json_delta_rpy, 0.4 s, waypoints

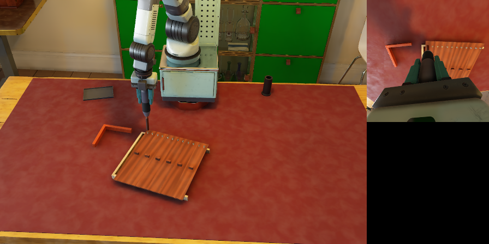R 285 -165 199, 1 -1 -100, 8 100 -1, 34. Camera 1525 58 1129, -77 -4 -64, -5 100 -1

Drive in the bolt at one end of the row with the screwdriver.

{"arm": {"position": {"x": 1.0, "y": 0.1, "z": -8.8}, "rotation": {"roll": -0.1, "pitch": 0.0, "yaw": 0.1}, "grip": 0.01}}
